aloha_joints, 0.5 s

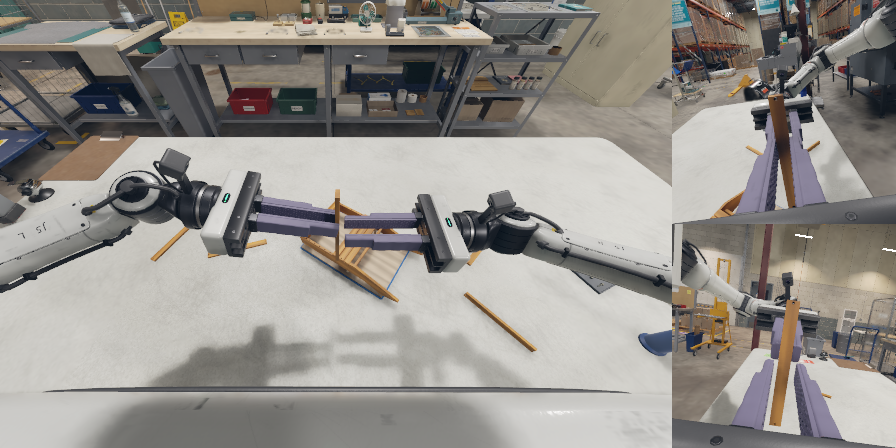R joints 52 63 -77 116 -9 38 -109, 364 -25 286, 0 100 0, 100 0 0, 27. L joints 52 61 -63 123 -44 36 -67, 364 9 308, 0 -98 -21, -100 0 0, 16. Torso joints 384. Base. Head 0 52. Camera 145 0 585, 62 0 -79, 0 -100 0
[0.902, 1.063, -1.102, 2.146, -0.774, 0.632, -1.173, 0.12, 0.905, 1.101, -1.345, 2.029, -0.164, 0.661, -1.905, 0.21, 0.384, 0.000, 0.000, 0.000, 0.001, 0.907]

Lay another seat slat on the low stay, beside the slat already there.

[0.902, 1.062, -1.102, 2.146, -0.773, 0.632, -1.173, 0.09, 0.911, 1.073, -1.350, 2.038, -0.177, 0.627, -1.891, 0.21, 0.384, 0.000, 0.000, 0.000, 0.003, 0.909]
